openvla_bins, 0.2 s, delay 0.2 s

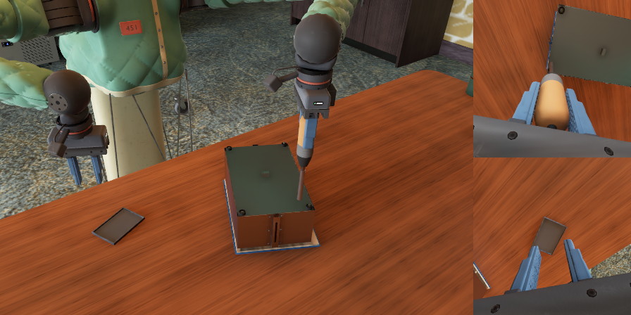R -327 44 960, 0 82 58, -99 6 -8, 34. L 144 -43 901, -1 82 57, -8 -56 82, 35. Camera 791, 0 -82 -57

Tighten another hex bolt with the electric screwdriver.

128 128 128 128 128 128 79 129 127 128 128 128 128 59
